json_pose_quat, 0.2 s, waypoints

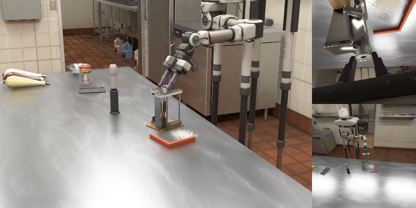R 711 470 194, 59 15 -79, -31 95 -6, 38. Base. Camera 1358 2042 648, -34 -89 -30, -93 36 -1
{"arm": {"position": [0.711, 0.470, 0.194], "rotation": [0.320, -0.160, 0.934, 0.023], "gripper": 0.038}, "base": [0.000, 0.000, 0.000]}

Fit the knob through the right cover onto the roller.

{"arm": {"position": [0.709, 0.467, 0.191], "rotation": [0.339, -0.144, 0.927, 0.065], "gripper": 0.028}}
